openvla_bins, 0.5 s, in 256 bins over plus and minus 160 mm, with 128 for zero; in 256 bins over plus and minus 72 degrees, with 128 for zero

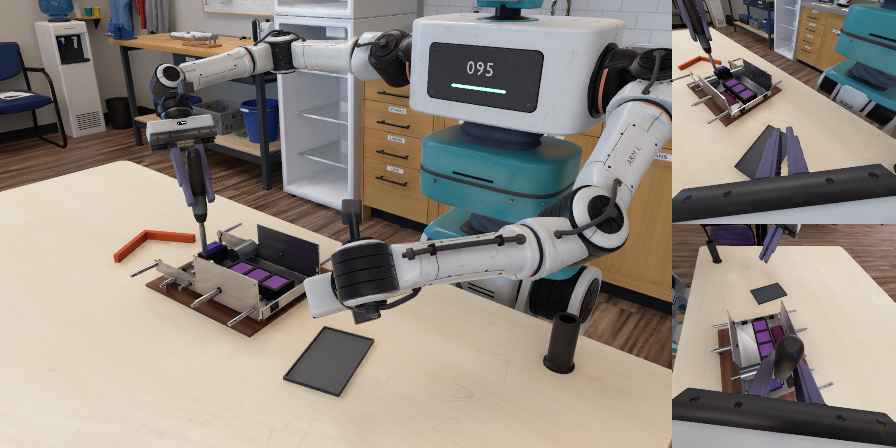R -267 -52 1073, 31 93 -21, -88 20 -43, 30. L 26 110 818, -1 23 97, 96 -25 7, 9. Base. Camera 577, -1 -91 -42

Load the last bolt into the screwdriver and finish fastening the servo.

128 132 130 128 128 128 0 128 128 128 128 128 128 19 128 128 128
